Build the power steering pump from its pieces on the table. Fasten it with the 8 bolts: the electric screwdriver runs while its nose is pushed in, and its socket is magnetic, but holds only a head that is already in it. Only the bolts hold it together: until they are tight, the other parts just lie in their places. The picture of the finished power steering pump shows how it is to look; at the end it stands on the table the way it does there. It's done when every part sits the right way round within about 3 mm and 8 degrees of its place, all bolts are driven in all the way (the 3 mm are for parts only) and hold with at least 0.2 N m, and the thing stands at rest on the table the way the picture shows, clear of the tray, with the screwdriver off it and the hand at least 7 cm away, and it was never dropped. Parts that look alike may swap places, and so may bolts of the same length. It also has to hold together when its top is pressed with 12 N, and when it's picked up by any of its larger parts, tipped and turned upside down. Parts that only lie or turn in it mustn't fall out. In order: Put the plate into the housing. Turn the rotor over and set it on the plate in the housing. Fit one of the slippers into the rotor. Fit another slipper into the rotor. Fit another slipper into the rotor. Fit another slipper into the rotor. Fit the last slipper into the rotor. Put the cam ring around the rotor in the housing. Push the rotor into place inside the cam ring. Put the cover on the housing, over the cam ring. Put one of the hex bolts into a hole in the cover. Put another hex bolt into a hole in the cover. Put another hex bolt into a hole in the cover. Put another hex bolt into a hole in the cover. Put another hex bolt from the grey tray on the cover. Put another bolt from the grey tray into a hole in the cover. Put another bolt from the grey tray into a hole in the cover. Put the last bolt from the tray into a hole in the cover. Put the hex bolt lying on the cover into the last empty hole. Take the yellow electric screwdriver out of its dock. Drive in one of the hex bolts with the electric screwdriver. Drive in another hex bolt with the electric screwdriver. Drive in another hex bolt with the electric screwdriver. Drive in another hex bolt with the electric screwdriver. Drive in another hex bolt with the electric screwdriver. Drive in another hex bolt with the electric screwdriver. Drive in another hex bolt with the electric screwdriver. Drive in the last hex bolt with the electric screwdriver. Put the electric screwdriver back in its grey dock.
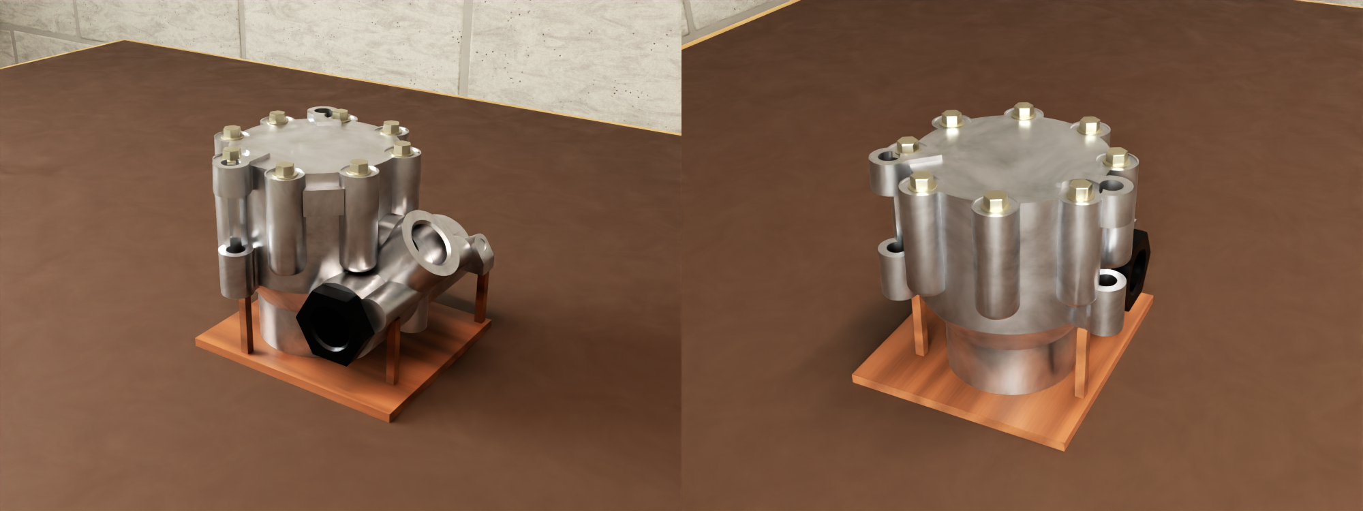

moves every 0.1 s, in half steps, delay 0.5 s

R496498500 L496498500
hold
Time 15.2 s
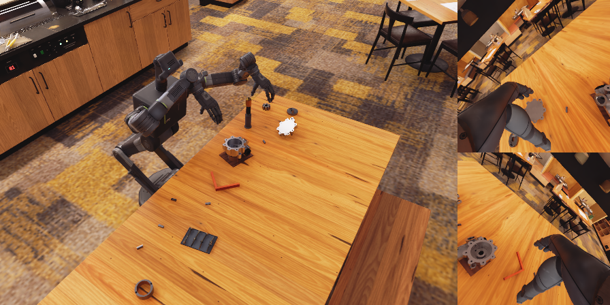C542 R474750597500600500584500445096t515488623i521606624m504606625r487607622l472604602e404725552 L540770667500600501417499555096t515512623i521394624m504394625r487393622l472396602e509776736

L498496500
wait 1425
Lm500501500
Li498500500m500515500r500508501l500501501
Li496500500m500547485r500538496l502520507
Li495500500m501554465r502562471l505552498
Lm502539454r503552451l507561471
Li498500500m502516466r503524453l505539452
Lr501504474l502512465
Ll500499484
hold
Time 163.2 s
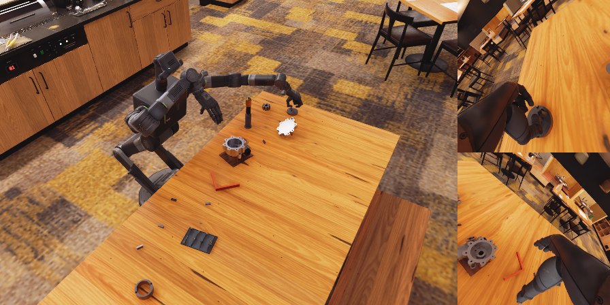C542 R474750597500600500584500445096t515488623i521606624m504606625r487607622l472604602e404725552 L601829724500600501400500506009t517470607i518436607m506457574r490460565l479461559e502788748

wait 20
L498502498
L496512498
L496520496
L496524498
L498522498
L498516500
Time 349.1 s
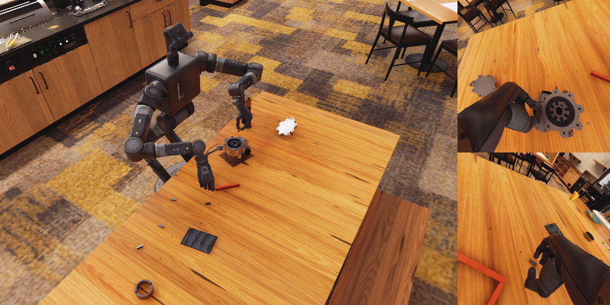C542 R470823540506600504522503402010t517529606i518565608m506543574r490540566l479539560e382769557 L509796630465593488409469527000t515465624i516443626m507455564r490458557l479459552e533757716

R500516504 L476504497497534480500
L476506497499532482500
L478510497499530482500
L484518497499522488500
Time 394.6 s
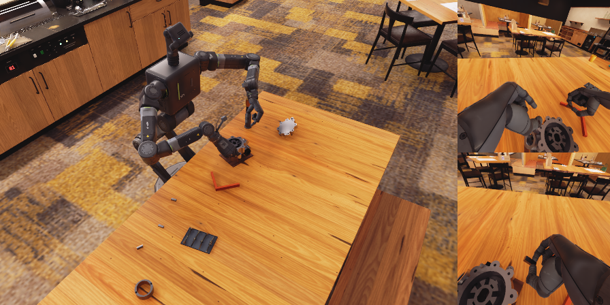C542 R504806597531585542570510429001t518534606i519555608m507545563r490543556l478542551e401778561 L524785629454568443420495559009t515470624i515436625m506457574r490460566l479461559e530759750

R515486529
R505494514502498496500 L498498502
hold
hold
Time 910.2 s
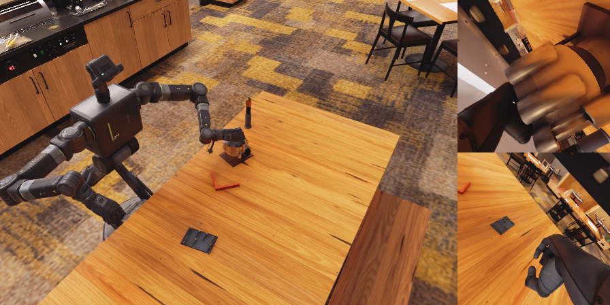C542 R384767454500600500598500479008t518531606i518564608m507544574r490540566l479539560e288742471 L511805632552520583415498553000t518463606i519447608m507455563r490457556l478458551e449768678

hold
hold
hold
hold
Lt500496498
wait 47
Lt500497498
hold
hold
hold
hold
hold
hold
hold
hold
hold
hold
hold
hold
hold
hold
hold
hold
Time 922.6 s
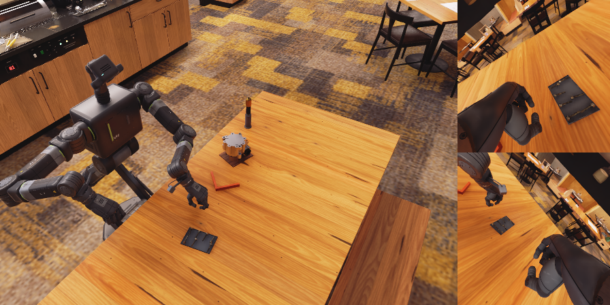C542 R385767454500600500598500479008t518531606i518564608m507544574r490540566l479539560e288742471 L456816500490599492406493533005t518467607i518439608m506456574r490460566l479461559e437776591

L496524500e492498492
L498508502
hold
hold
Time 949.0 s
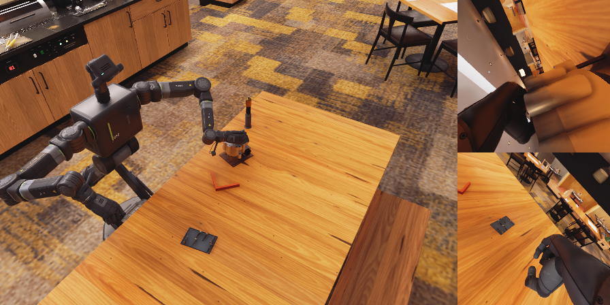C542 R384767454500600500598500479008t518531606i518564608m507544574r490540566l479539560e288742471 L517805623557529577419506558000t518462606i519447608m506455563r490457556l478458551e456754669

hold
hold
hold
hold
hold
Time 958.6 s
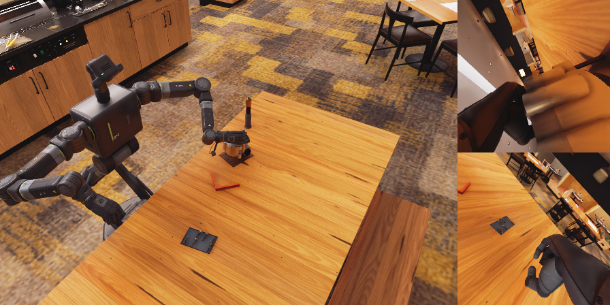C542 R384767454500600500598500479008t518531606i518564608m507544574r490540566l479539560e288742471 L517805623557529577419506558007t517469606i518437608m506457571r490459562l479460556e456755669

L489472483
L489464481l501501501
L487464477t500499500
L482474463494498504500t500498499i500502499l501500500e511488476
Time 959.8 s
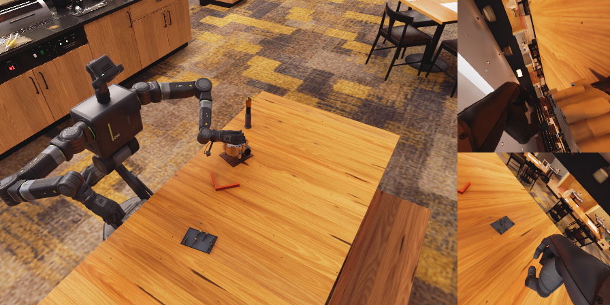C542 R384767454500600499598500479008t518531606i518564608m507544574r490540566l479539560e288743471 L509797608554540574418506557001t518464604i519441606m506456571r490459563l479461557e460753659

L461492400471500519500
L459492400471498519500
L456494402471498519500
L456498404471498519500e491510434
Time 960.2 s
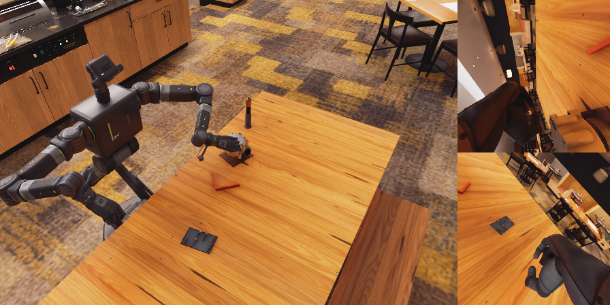C542 R384767454500600500598500479008t518531606i518564608m507544574r490540566l479539560e288742471 L501797588547560565416506554005t517467606i518439608m506456573r490460565l479461559e462754646

L458496406471498519500
L458496406471498517500
L458496406471500517500
L458496406471500519500e483510439
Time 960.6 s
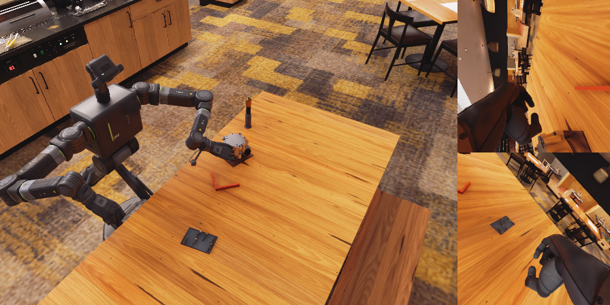C542 R384767454500600500598500479008t518531606i518564608m507544574r490540566l479539560e288742471 L492797567537576553415506552005t517467606i518439608m507456574r490460566l479461559e461756632

L458496408471498519500
L458498406471498519500
L458502404471498519500
L460512406471498517500e471514445
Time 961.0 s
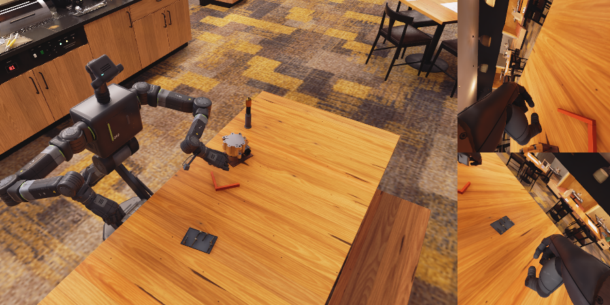C542 R384767454500600500598500479008t518531606i518564608m507544574r490540566l479539560e288742471 L484797547527589537414505550005t517467606i518439608m507456574r490460566l479461559e458758620

L460526408471498517500
L462544416473498515500
L465560424475500513500
L469572429477500513500
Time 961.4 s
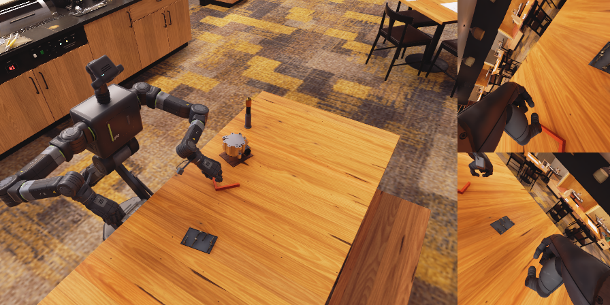C542 R384767454500600500598500479008t518531606i518564608m507544574r490540566l479539560e288743471 L475797527514597520412503548005t517467606i518439608m507456574r490460566l479461559e454761608

L471576429477500513500e460532462
L471578431479498513500e462514458
L473578435481498511500e466500458
L478576451486498507500e468498460
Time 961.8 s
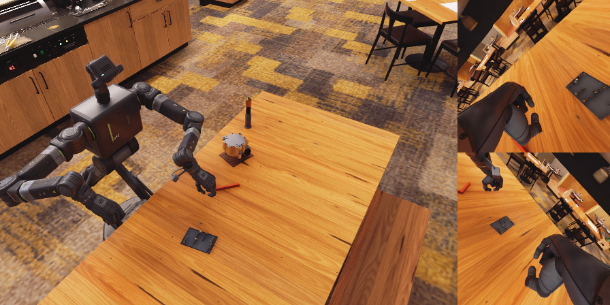C542 R384767454500600500598500479008t518531606i518564608m507544574r490540566l479539560e288743471 L467804509503600503412501547005t517467606i518439608m507456574r490460566l479461559e447766598

L486572465490500504500
L491560482
L494548494
L498526500
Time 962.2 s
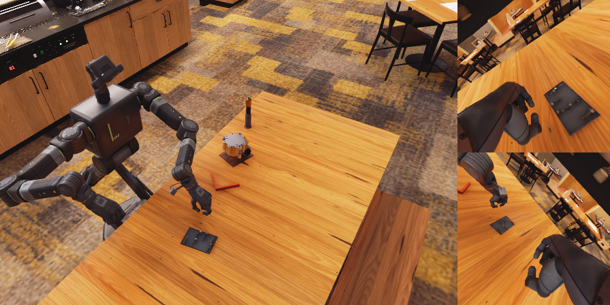C542 R384767454500600500598500479008t518531606i518564608m507544574r490540566l479539560e288743471 L461819494493599489411499546005t517467606i518439608m507456574r490460566l479461559e440770590

hold
hold
hold
hold
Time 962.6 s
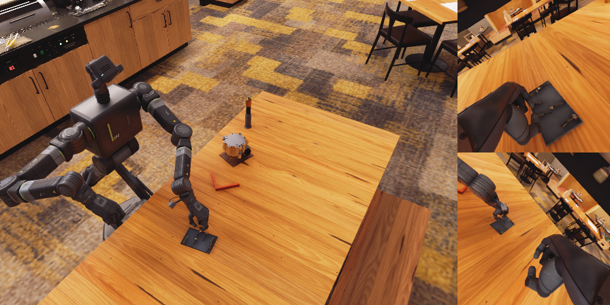C542 R384767454500600500598500479008t518531606i518564608m507544574r490540566l479539560e288743471 L458832486490598484411499546005t517467606i518439608m507456574r490460566l479461559e433773585

hold
hold
hold
hold
hold
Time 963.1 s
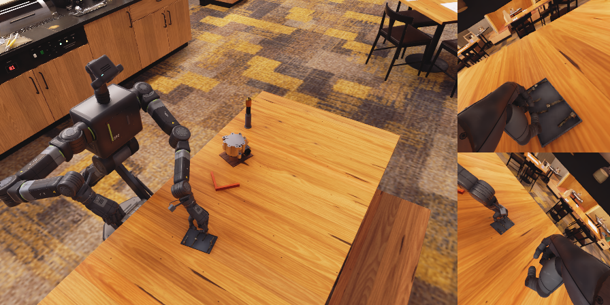C542 R384767454500600500598500479008t518531606i518564608m507544574r490540566l479539560e288743471 L458835486491598483411499546005t517467606i518439608m507456574r490460566l479461559e433773585

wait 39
L500500504498502500500
L502510502498512500500
L504520502500520500500
L506526502500522500500
L504524502500518500500
L502520504498512500500
L500514504
L500508504
Lt500497500i500503500
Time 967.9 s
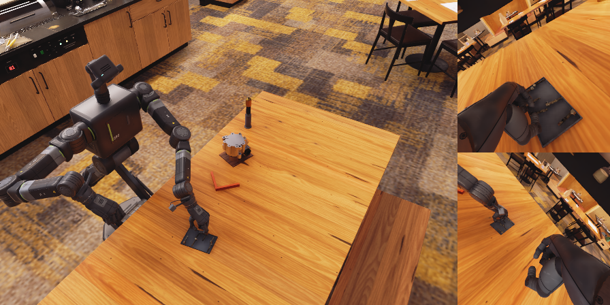C542 R384767454500600500598500479008t518531606i518564608m507544574r490540566l479539560e288743471 L458838486489598484416499554005t517467606i518439608m507456574r490460566l479461559e433775585

L500500502t500495500i500505500
Li500505500
L500502504i501505500
L500502504i501505500e496494494
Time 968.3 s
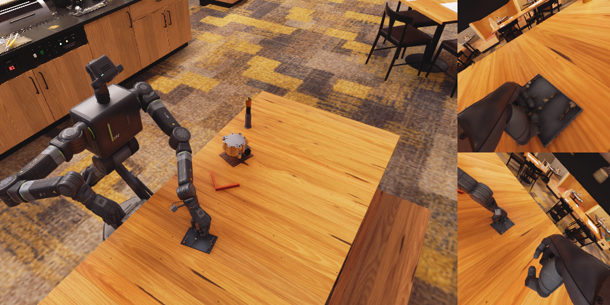C542 R384767454500600500598500479008t518531606i518564608m507544574r490540566l479539560e288743471 L459842486488598484420500559005t517467606i518439608m507456574r490460566l479461559e432777586

Lt500503500i500501500
Lt500501499i500502499m500500499r500500499
L498502502t501497497i501503497m500500497r500500497l501500497
Lt501497498
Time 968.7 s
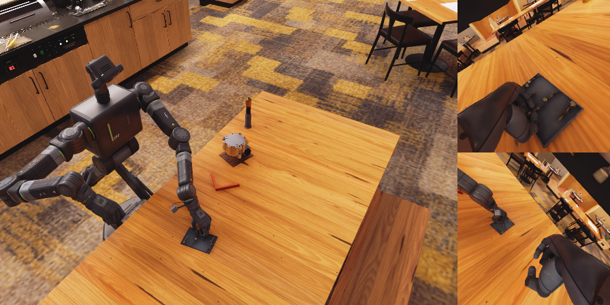C542 R384767454500600500598500479008t518531606i518564608m507544574r490540566l479539560e288743471 L459843486488598484420500559000t517463606i518443608m507456574r490460566l479461559e432777586

Lt500496499i500503499m500500497r500500497
Lm500500497r500500497l500500498
Lm500500497r500500497l500500498
Lt501497499m500500497r500500497l500499498
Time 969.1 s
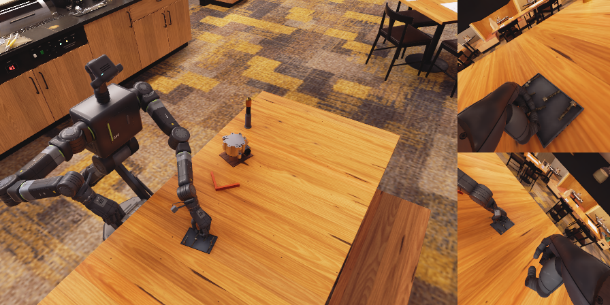C542 R384767454500600500598500479008t518531606i518564608m507544574r490540566l479539560e288742471 L459843486488598484419500559000t517464606i519446608m507456574r490460566l479461559e432776585

Li501504499m500500497r500500497l501499498
Lt501496499m500500497l500499498
Lm500500497r500499497l500499498
Lm500500497
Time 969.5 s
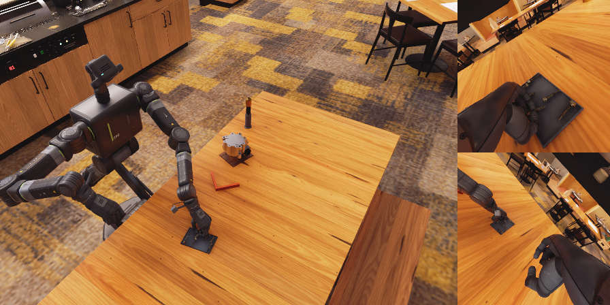C542 R384767454500600500598500479008t518531606i518564608m507544574r490540566l479539560e288742471 L459843486488598484419500559000t517463605i519447607m507456569r490460562l479461556e431776585

Lm500499498l500499499
Lr499499499l500499499
Lm500499499
Lr499499499
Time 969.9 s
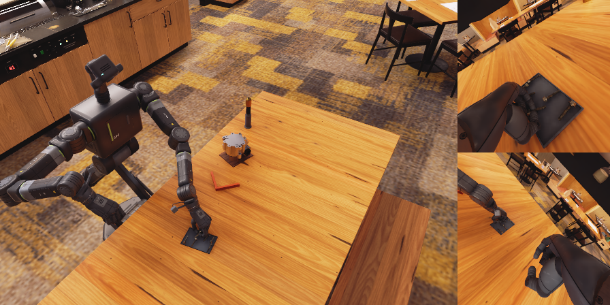C542 R384767454500600500598500479008t518531606i518564608m507544574r490540566l479539560e288742471 L459843486488598484419500559000t518463605i520447607m507456566r491460558l479460553e431776585

Lr500499499
hold
hold
Lr500499500
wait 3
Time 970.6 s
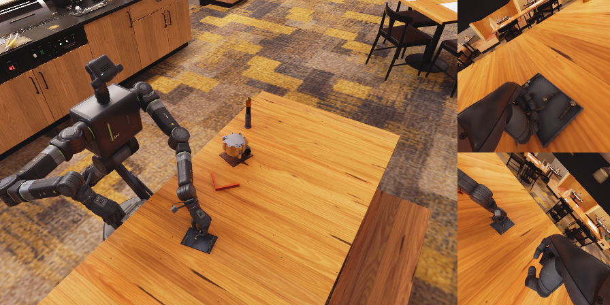C542 R384767454500600500598500479008t518531606i518564608m507544574r490540566l479539560e288742471 L459843486488598484419500559000t518463606i520447608m507455562r490457556l478458551e431776585

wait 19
Lt501496499
hold
hold
hold
hold
hold
hold
hold
hold
hold
hold
Lt502497498
hold
Lt501496498
Li500503499
hold
hold
hold
hold
hold
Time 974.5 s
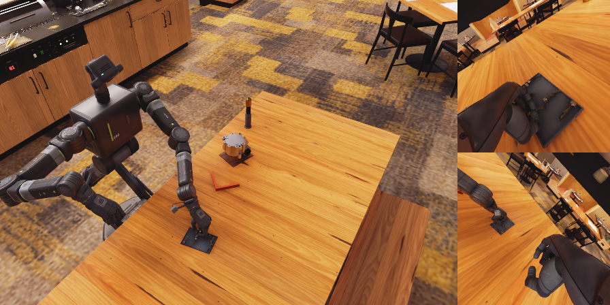C542 R384767454500600500598500479008t518531606i518564608m507544574r490540566l479539560e288742471 L459843486488598484419500559000t519463605i520447607m507455562r490457556l478458551e431776585

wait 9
Ri500499500
R512508505502502500500t500501499i500498499 L500498504
R530524505504504500500t500504498i501496498m500500498r500500498l500500498 L500496504
R550544510506506500500t500505498i501495498m500500497r500500497l501500497 L500488504
R561554513508508498500m500500497r500500497 L502480504
R571560517510510498500m500500497r500500497l501500497e551510482 L500470502i501504498
R573562515510510498500t499498502i499502502m500500503r500500502l500500502 L500464502
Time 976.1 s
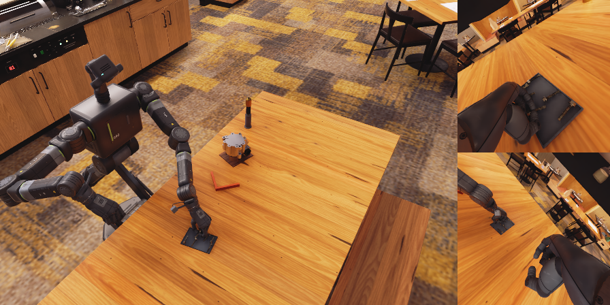C542 R384767454500600500598500479008t518531606i518564608m507544574r490540566l479539560e288742471 L459843486488598484420500559000t518463605i519447608m507455562r490457556l478458551e432776585

R575564517510510498500r500500502 L498454500
R577566516512510499500m500500502 L500446504
R577566518512510499500i500501500m500500501r500500502 L505452518502502498500
R577566518510510498500t500499500l500500501 L516466539506504494500
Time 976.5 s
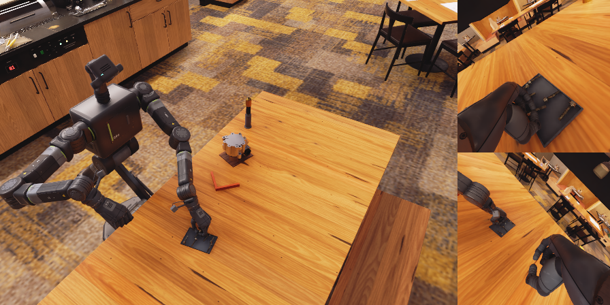C542 R395776456501600505597501475001t518536604i519559606m507544571r490540563l479539557e297744468 L459841487488598484419500559000t518463606i519447608m507455562r490457556l478458551e433775586

R575568519510510498500 L527476563511506488500e546484548
R577566520510510498500 L534474580513508487500
R579564522510512498500 L538470588513508485500
R581564522510512498500e580530508 L542470592515510483500
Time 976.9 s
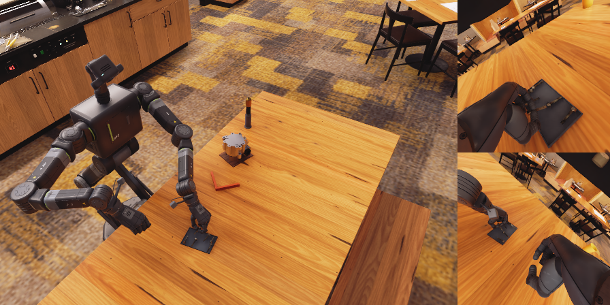C542 R410789459501599513595503469004t517533606i518561608m507544574r490540565l479539559e310748465 L459832487488598484419500559000t518463606i519447608m507455562r490457556l478458551e438772589

R579564520510510498500 L542472594517510483500e547472570
R577566520510510498500 L544472596517510483500
R577566520510510498500 L542472596515510485500
R577564522510510498500 L544472598515510483500
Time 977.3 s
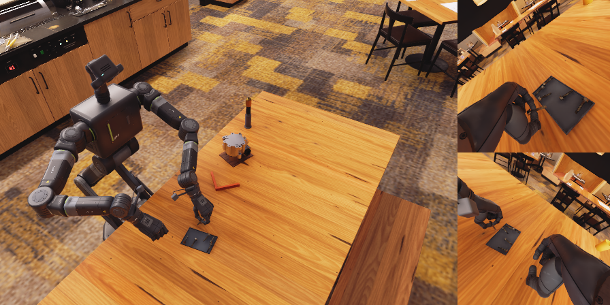C542 R425803462503598521593505463005t517533606i518561608m507544574r490540566l479539560e324755465 L465827499495599491422502563000t518463606i519447608m507455562r490457556l478458551e447769601

R565564521508508498500 L543472602517508483500e526468577
R543566522504506498500 L543470600517508483500
R521562521 L541470600517510483500
R507554518 L540472598515510483500i500504497e514470579
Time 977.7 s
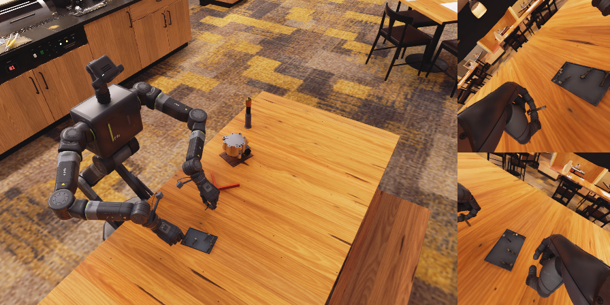C542 R441816466504596528590508457005t517533606i518561608m507544574r490540566l479539560e340761468 L473822517507600501427505568000t518463606i519447608m507455562r490457556l478458551e456764615

R503532514 L540474598515510483500
L542472598515510483500t501496499
L542474598517508485500i501504498
L544472596515508483500e494472578
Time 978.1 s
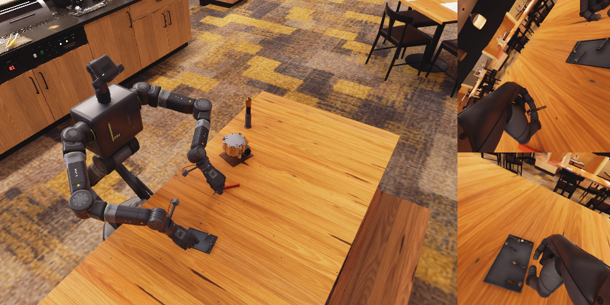C542 R452829470506594533588510453005t517533606i518561608m507544574r490540566l479539560e350768474 L483817537519598510431506573000t518463606i519447608m507455562r490457556l478458551e461758631

L542474594515508483500
R498498500 L542472594515510483500
L540474594517510483500
L540474594517510483500
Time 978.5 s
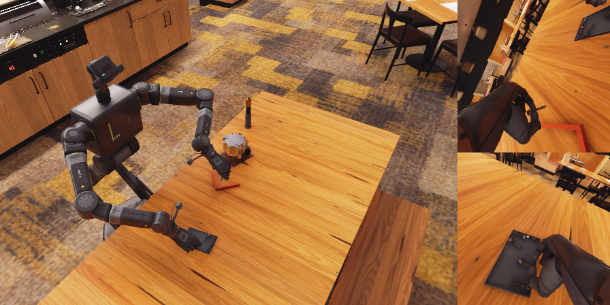C542 R453835472507594532588510453005t517533606i518561608m507544574r490540566l479539560e351771475 L491812556532593518438506578000t518463606i519447607m507455562r490457556l478458551e462753648

L542474594515508483500
L542472596515508483500e473482573
L542472596515508483500
L542472596515510483500
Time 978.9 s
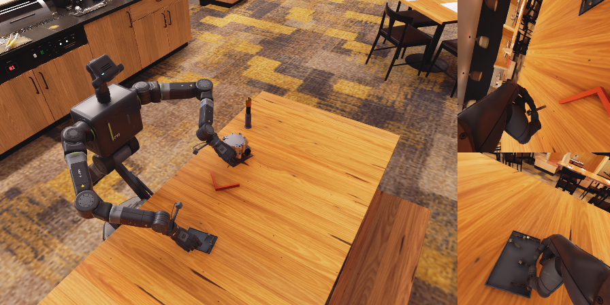C542 R453835472507594532588510453005t517533606i518561608m507544574r490540566l479539560e351770475 L500807575544586525443505582000t519463606i519447608m507455562r490457556l478458551e459749663

L540476592515508485500
L536482586513508485500t500496498
L525498561509506488500
L513522533
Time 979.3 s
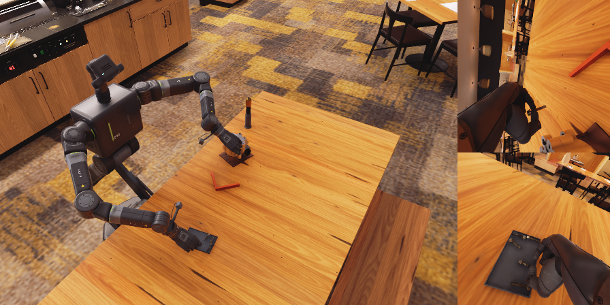C542 R453835472507594532588510453005t517533606i518561608m507544574r490540566l479539560e351771475 L509802594555578530449503586000t519463606i519447608m507455562r490457556l478458551e454746678

L504528508502500498500
L500516500
L496502498
hold
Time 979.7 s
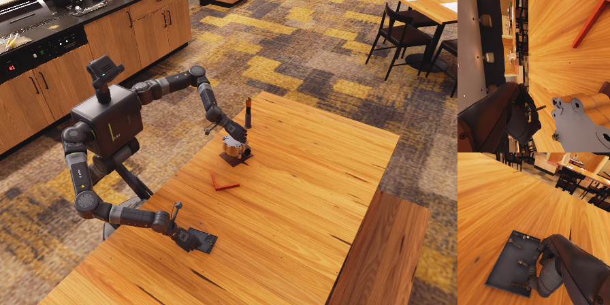C542 R453835472507594532588510453005t517533606i518561608m507544574r490540566l479539560e351771475 L517797612565568534454500589000t518463606i519447608m507455562r490457556l478458551e446745689

hold
hold
hold
hold
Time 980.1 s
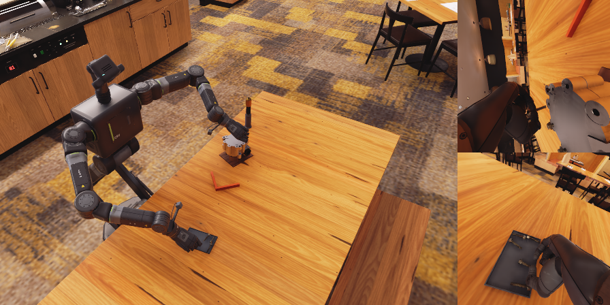C542 R453835472507594532588510453005t517533606i518561608m507544574r490540566l479539560e351771475 L519802614566567534454499589000t518463606i519447608m507455562r490457556l478458551e446747689

hold
hold
hold
hold
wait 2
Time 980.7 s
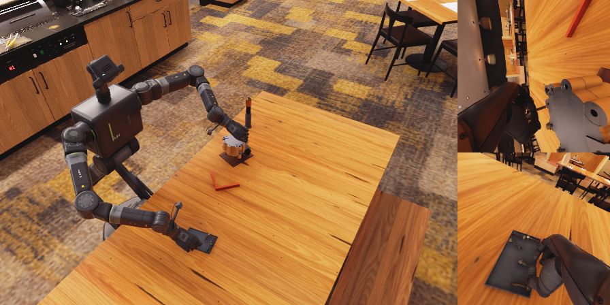C542 R453835472507594532588510453005t517533606i518561608m507544574r490540566l479539560e351771475 L518802614566567534454500589000t518463606i519447608m507455562r490457556l478458551e446747689

hold
hold
hold
hold
hold
hold
hold
Lt501495498
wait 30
L498498500492502500500
L500500502480504501500
L500504504478504501500
L500504504
L498504500496502500500
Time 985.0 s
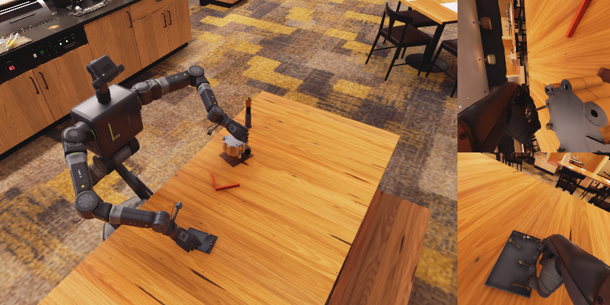C542 R453835472507594532588510453005t517533606i518561608m507544574r490540566l479539560e351771475 L518802614566567534454500589000t518463606i519447608m507455562r490457556l478458551e446747689

L498502500
L498502500
L500500502
L500500502
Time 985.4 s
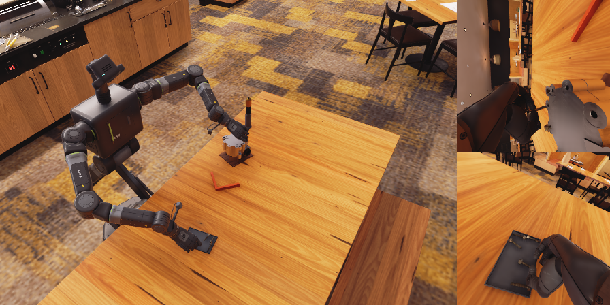C542 R453835472507594532588510453005t517533606i518561608m507544574r490540566l479539560e351771475 L519803614566571525456509589000t518463606i519447608m507455562r490457556l478458551e444747692

hold
hold
Lt500496498
hold
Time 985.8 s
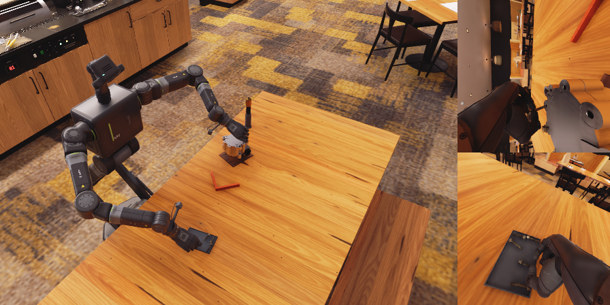C542 R453835472507594532588510453005t517533606i518561608m507544574r490540566l479539560e351771475 L519804614566571525457510590000t518463606i519447608m507455562r490457556l478458551e444748692

hold
hold
hold
hold
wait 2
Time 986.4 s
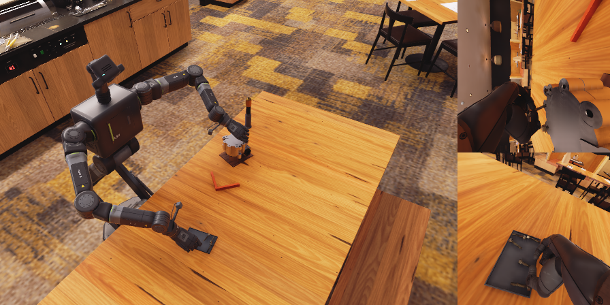C542 R453835472507594532588510453005t517533606i518561608m507544574r490540566l479539560e351771475 L519804614566571525457510590000t518463606i519447608m507455562r490457556l478458551e444748692

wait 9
L498498500502500496500e502494496
L496498498507500488500i500504498
L492498496511500478500
L488500495513500473500
L488496493515500469500
L488494495515500469500
L486496493515500469500
L486500495515500469500
